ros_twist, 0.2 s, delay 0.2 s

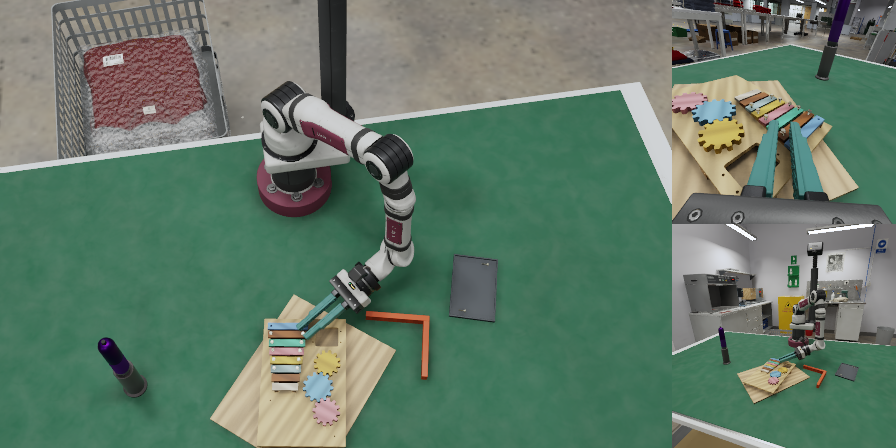R 378 -25 50, 45 -84 -29, -88 -48 3, 13. Camera 978 -49 1504, -50 7 -87, 16 99 -1

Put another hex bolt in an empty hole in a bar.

twist: {linear: {x: -0.004, y: 0.019, z: 0.052}, angular: {x: 0.09, y: -0.15, z: -0.09}}
gripper: {position: 0.013}
